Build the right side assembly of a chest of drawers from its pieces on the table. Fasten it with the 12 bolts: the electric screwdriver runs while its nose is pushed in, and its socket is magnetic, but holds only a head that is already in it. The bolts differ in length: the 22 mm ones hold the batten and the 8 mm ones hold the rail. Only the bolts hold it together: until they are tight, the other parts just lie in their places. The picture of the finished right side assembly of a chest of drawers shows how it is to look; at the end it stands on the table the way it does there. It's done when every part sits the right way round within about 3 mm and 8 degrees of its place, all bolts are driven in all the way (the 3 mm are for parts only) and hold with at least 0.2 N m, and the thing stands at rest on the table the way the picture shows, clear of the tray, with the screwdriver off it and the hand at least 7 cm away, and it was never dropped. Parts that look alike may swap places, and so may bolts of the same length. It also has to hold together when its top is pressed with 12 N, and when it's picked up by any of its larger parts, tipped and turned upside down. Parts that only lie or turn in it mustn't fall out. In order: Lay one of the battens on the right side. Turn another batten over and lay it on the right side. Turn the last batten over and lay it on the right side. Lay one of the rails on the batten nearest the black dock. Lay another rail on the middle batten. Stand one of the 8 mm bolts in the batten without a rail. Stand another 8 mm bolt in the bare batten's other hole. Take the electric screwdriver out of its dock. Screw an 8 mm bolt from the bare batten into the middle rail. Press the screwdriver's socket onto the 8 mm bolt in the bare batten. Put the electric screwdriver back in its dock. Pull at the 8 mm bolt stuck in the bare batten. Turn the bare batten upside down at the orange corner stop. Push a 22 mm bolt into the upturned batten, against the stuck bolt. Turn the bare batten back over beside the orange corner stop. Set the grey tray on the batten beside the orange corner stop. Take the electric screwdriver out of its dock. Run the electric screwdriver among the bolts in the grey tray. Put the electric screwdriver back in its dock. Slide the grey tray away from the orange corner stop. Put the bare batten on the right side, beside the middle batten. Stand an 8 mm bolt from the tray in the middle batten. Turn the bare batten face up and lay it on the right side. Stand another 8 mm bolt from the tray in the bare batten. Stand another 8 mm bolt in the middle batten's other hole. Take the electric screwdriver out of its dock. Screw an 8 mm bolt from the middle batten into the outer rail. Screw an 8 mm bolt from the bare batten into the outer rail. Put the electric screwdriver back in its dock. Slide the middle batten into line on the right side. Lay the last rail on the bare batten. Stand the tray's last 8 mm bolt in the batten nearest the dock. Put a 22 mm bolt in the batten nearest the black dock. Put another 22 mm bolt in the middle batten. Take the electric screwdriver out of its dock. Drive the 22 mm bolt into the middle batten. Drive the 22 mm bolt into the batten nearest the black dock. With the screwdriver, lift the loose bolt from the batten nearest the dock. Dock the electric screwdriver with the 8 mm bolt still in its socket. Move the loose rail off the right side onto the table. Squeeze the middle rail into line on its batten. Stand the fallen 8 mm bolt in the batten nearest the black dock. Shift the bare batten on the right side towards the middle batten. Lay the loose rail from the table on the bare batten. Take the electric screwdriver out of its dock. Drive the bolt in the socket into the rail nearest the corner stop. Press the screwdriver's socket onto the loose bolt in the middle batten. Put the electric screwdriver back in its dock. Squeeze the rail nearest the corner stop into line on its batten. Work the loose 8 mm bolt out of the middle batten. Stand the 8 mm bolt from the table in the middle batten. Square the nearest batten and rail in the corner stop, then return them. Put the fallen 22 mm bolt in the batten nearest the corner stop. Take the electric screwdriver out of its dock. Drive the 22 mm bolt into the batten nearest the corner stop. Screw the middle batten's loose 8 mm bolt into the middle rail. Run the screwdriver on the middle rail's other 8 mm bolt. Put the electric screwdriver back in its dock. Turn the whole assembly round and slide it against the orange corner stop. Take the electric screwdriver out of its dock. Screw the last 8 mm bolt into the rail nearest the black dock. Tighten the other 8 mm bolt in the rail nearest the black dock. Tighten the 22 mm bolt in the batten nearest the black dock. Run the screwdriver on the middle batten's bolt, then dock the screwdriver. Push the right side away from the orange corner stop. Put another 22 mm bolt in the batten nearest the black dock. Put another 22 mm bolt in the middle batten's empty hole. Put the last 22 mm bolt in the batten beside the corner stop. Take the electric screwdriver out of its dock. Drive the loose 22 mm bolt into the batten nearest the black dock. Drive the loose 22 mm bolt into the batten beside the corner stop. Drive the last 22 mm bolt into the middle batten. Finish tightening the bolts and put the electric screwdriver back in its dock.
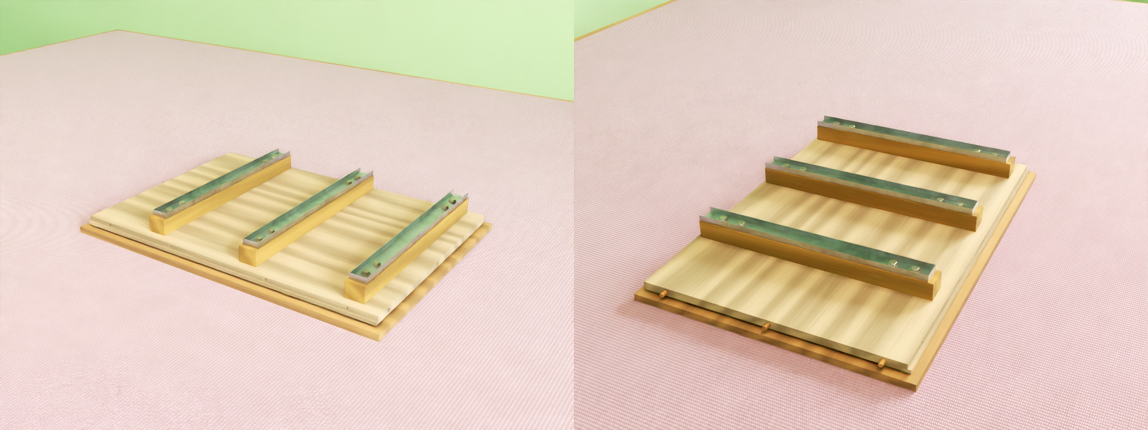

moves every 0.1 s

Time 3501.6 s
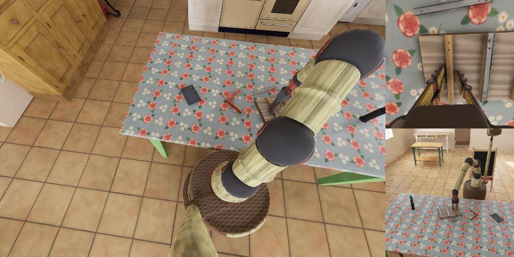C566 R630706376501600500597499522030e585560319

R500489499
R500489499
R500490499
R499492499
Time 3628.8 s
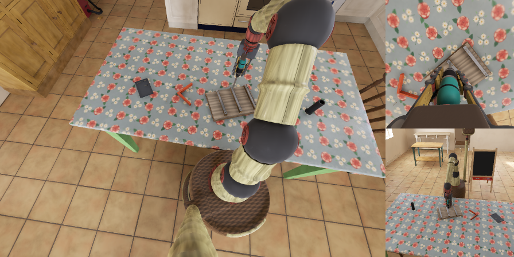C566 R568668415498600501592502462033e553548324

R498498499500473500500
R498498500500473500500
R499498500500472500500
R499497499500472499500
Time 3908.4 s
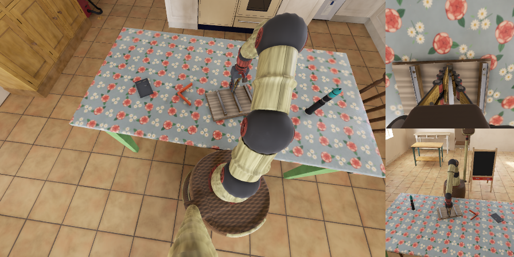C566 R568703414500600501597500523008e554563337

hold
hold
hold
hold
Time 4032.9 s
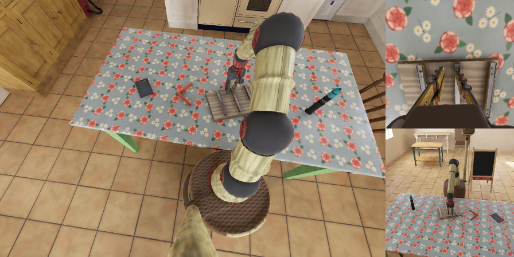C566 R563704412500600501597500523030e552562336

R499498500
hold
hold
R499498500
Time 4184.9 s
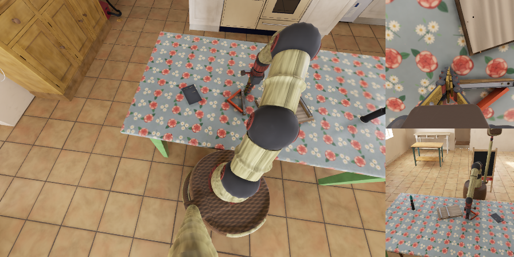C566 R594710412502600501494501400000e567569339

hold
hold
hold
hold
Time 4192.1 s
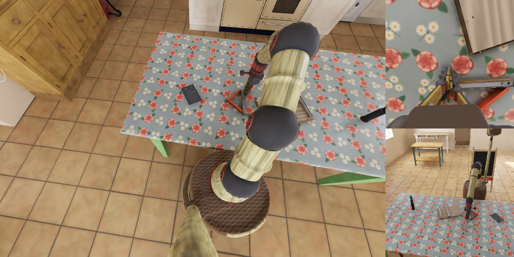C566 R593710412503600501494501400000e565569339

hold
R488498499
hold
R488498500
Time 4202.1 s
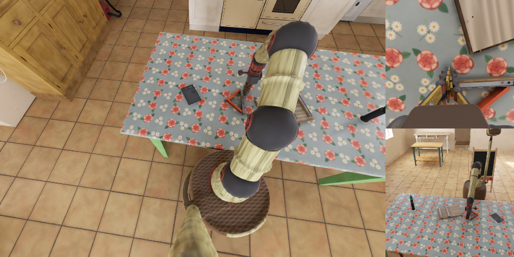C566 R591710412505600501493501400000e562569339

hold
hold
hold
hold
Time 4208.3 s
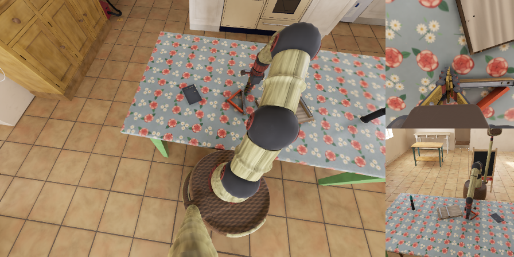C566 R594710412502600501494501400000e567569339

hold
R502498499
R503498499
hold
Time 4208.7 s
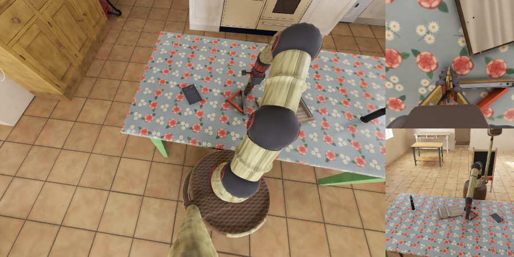C566 R595710412501600501494501400000e568569339

hold
R500498499
hold
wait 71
R500497499
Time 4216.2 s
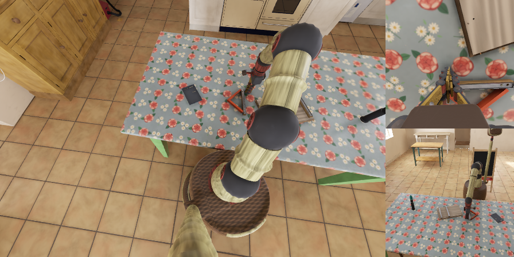C566 R596710412501600501494501400000e568570339

R500495499
R501492499
R501489498
R501485499500499500500
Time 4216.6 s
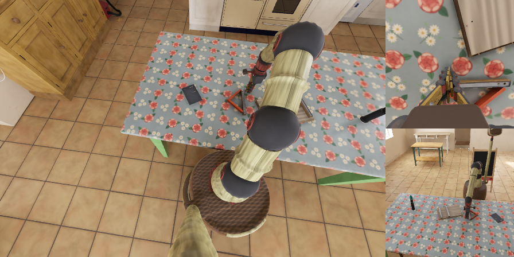C566 R596708412501600501494501400000e568568338

R500482499500498500530
R498481497500494500500
R497484494500489500500
R496488492500483500500
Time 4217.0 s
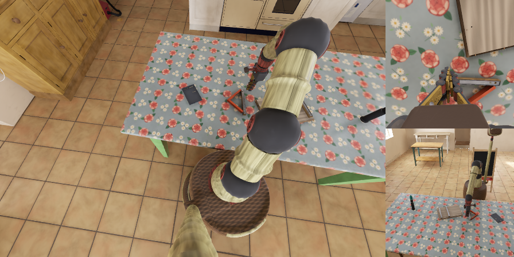C566 R596701410501600501506501400000e567564335

R494493490500479500500
R493496489500475500500
R493496489500473500500
R492497487499472500500
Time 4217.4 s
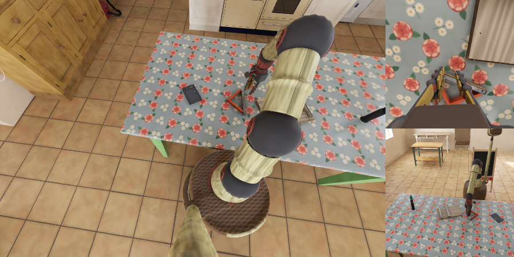C566 R593700407501600501538501407030e566561332

R492498487499472500500
R493498487500472500500
R493498488500472500500
R493497488500472500500
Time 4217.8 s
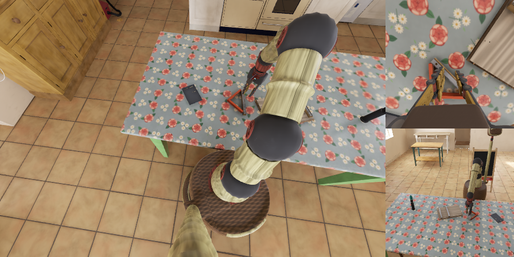C566 R591699402501600501572500431030e564558329

R493497487500473500500
R493497487500473500500
R493498488500473500500
R493499488499474500500
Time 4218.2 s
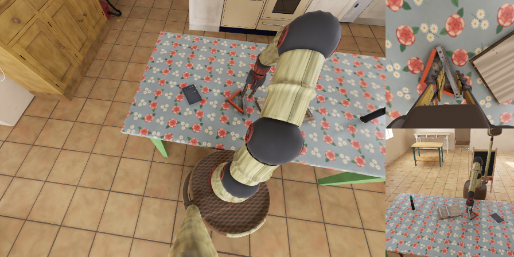C566 R587699397501600501595499470030e563556326

R493499489500477500500
R494501491500482500500
R496503493500487500500
R498505496500493500500
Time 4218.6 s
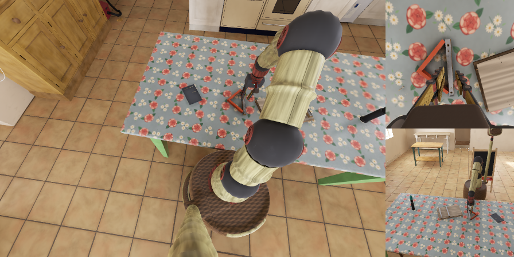C566 R585701394501600501600499494030e562555325

R499505497500497500500
R499503498
R499501499
hold
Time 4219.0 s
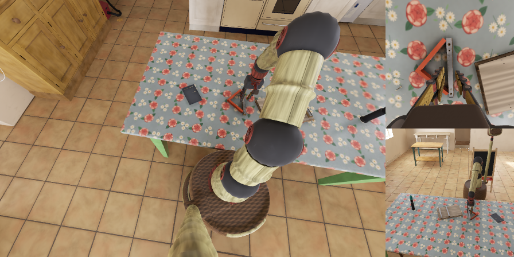C566 R585703394501600501600499495030e562556325

hold
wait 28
R500500499
R500501498
R500504498
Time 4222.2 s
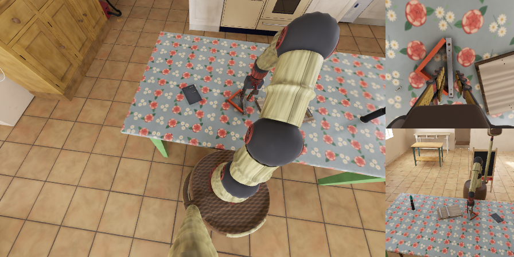C566 R585703394501600501600499495030e562556326

R500506498500500500497
R500508499
R500507499
R500506499
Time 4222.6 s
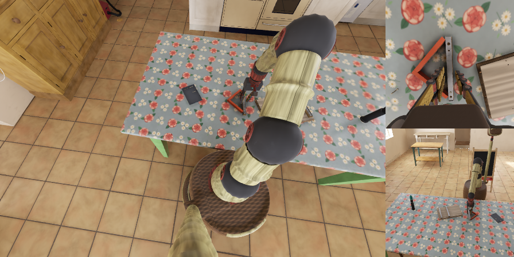C566 R585707394501600501600499495029e563558328

R500505499
R500504499
R500503499
hold
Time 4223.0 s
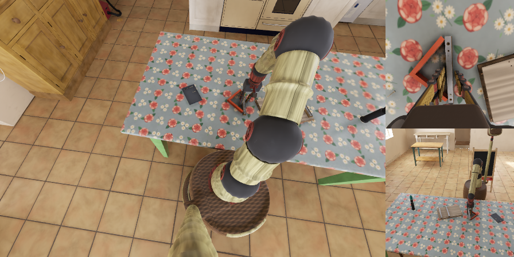C566 R586709394501600501600499495027e563560329

R499500499
hold
R499499498500500500473
hold
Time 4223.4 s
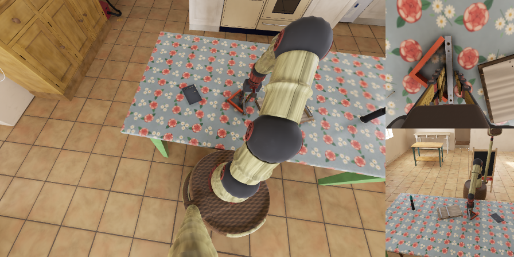C566 R586710394501600501600499495027e563560329

hold
hold
hold
hold
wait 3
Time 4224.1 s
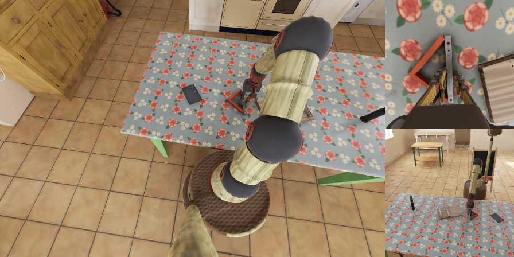C566 R586710394501600501600499495020e563560329

hold
hold
hold
hold
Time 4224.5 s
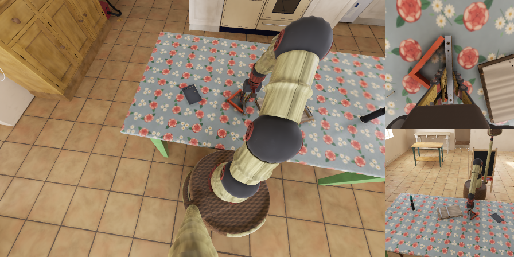C566 R586710394501600501600499495016e563560329

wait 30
R500498499
R500497499
R501496499
R502494499
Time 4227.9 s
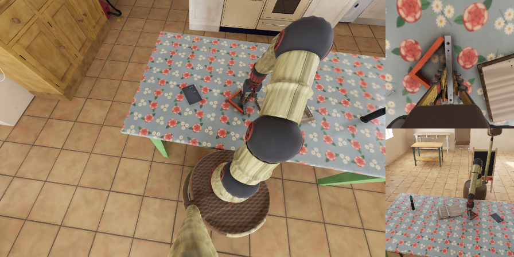C566 R586710394501600501600499495016e563560329

R502491499
R501487499
R501483499
R501480499
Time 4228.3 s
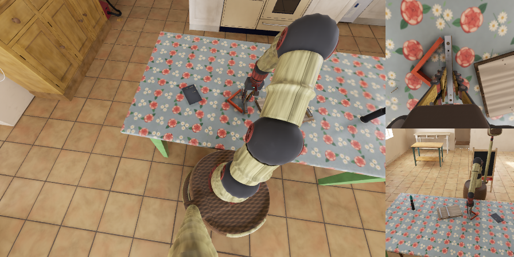C566 R587704393501600501600499495016e563558327

R501478499
R502478498
R506479497500499500500
R512483494500498500500
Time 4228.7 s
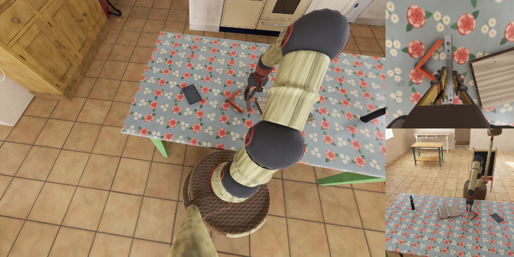C566 R589696393501600501600499496016e563553322

R518487491500496500500
R524492488500496500500
R528496487500495500500
R530499486499495500500
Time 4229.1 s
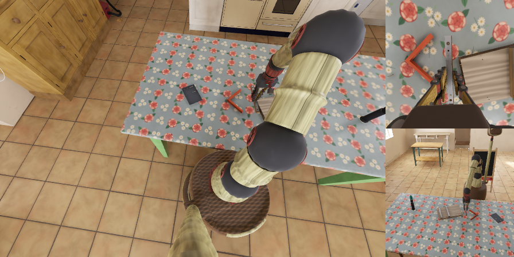C566 R598694389500600501600500502016e567552319

R531500487499495499500
R531501487500494499500
R531500487500494499500
R530499487500495499500
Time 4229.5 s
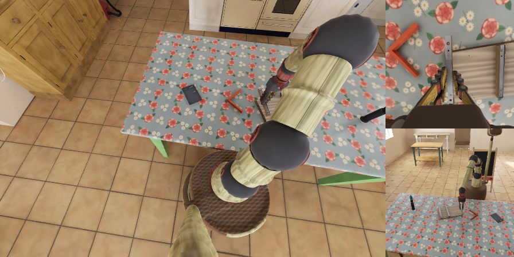C566 R613695383501600501599499511016e573553318

R530498488500495499500
R530499488500495500500
R529499488500495500500
R526501489500495499500
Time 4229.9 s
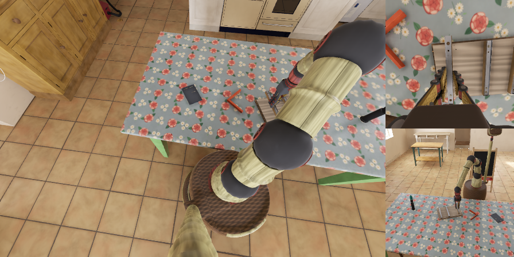C566 R626695379500600501598500519016e579554316

R522505490500496499500
R515509492500497499500
R509511495
R504511497
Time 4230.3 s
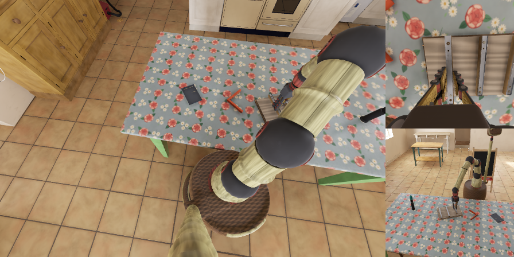C566 R632700376501600500597499522016e583557317

R501509499
R499505500
R498501499
hold
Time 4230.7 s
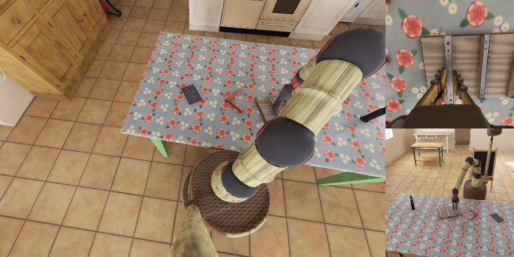C566 R632702376501600500597499522016e584559318

hold
R500498499
hold
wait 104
R500499499
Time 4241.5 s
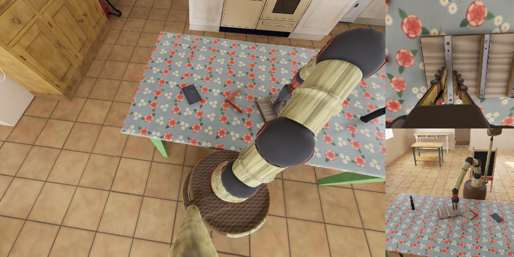C566 R632702376501600501597499522016e584559318

R500501499
R499503499501499501500
R499504499
R500504499
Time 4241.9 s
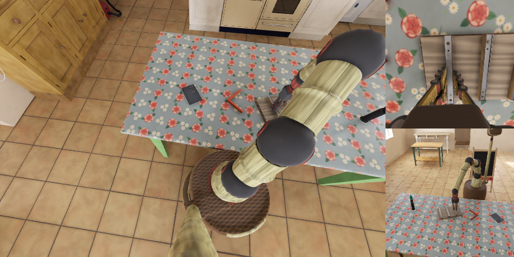C566 R632704377500600501597499523016e585560318

R500504499
R499503499
R499501499
R499500499
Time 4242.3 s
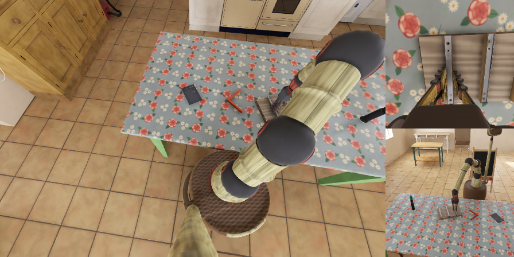C566 R632706377500600501597499523016e586561319

hold
hold
hold
hold
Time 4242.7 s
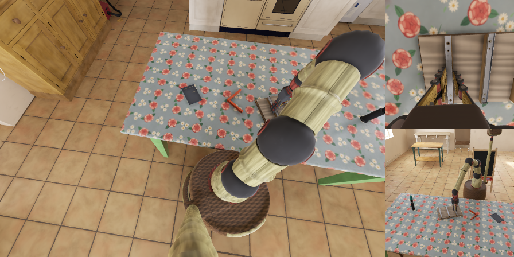C566 R632706377500600501597499523016e586561319

hold
hold
hold
hold
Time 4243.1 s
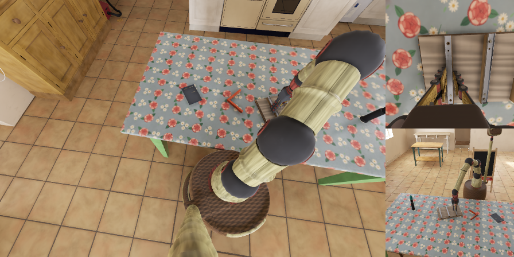C566 R632706377500600501597499523016e586561319

hold
hold
hold
hold
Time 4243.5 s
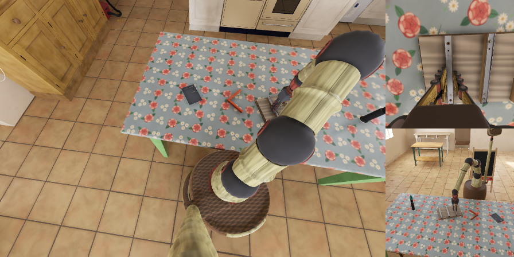C566 R632706377500600501597499523016e586561319

hold
hold
hold
hold
